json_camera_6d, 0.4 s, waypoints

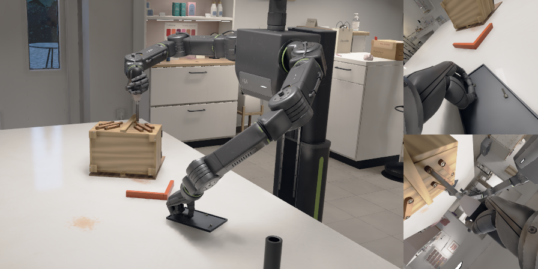R -246 -152 1808, -41 41 -81, 90 30 -31, 0, tips 13 39 102, 17 47 104, 5 28 97, -11 39 103, -24 40 91. L -50 240 1504, 10 90 43, 80 19 -58, 0, tips 15 -34 89, 16 -45 91, 5 -38 53, -9 -36 47, -18 -35 42. Base. Camera 622, 4 -97 -26
{"right": {"position": [-0.246, -0.152, 1.808], "rotation": [-0.114, 0.863, 0.492, 0.904, 0.295, -0.310], "gripper": 0.000, "thumb": [0.013, 0.039, 0.102], "index": [0.017, 0.047, 0.104], "middle": [0.005, 0.028, 0.097], "ring": [-0.011, 0.039, 0.103], "little": [-0.024, 0.040, 0.091]}, "left": {"position": [-0.050, 0.240, 1.504], "rotation": [0.598, -0.395, 0.697, 0.795, 0.187, -0.577], "gripper": 0.000, "thumb": [0.015, -0.034, 0.089], "index": [0.016, -0.045, 0.091], "middle": [0.005, -0.038, 0.053], "ring": [-0.009, -0.036, 0.047], "little": [-0.018, -0.035, 0.042]}, "base": [0.000, 0.000, 0.000]}

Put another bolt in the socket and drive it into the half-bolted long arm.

{"right": {"position": [-0.246, -0.152, 1.808], "rotation": [-0.112, 0.862, 0.495, 0.904, 0.295, -0.309], "gripper": 0.000, "thumb": [0.010, 0.050, 0.097], "index": [0.017, 0.038, 0.101], "middle": [0.005, 0.027, 0.096], "ring": [-0.011, 0.039, 0.103], "little": [-0.024, 0.039, 0.091]}, "left": {"position": [-0.050, 0.228, 1.501], "rotation": [0.598, -0.395, 0.697, 0.795, 0.188, -0.576], "gripper": 0.000, "thumb": [0.015, -0.038, 0.087], "index": [0.017, -0.042, 0.089], "middle": [0.005, -0.037, 0.053], "ring": [-0.009, -0.035, 0.047], "little": [-0.018, -0.035, 0.043]}, "base": [0.000, 0.000, 0.000]}
